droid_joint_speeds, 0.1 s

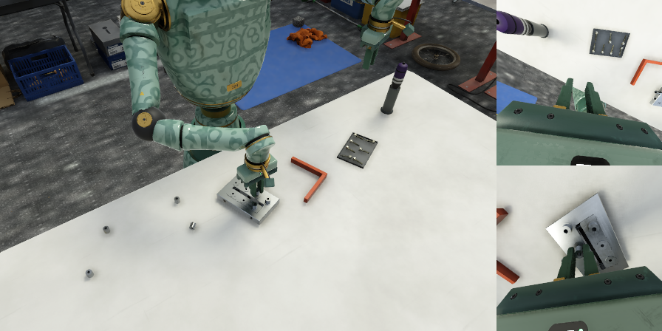R joints 58 26 -68 85 90 -108 86, 492 -137 46, 0 1 -100, 1 -100 -1, 15. L joints 58 69 -40 119 138 -139 113, 400 360 267, 0 0 -100, 30 -95 -1, 24. Torso joints 333. Base. Camera 1048 -539 911, -56 37 -74, 55 83 0

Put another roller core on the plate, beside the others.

[-0.02, 0.01, 0.00, -0.01, -0.03, 0.03, -0.02, 1.00, 0.02, 0.00, -0.01, 0.02, 0.01, -0.01, 0.03, 0.78, 0.000, 0.000, 0.000, 0.00]
